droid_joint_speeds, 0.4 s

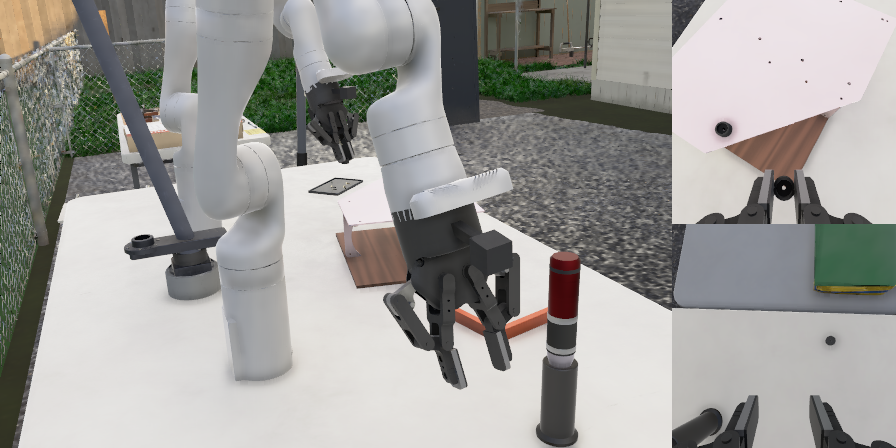R joints -63 11 11 123 -9 27 -6, 195 -721 191, 13 -32 -94, -99 -7 -12, 40. L joints -33 12 -51 129 -26 30 75, 361 142 199, 14 -43 -89, -94 -34 1, 16. Camera -79 -1207 510, 28 91 -32, 95 -31 -6

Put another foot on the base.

[0.12, 0.51, 0.29, 0.16, 0.11, -0.87, -0.24, 0.53, 0.44, 0.26, -0.09, -0.06, 0.17, -0.15, 0.03, 0.99]
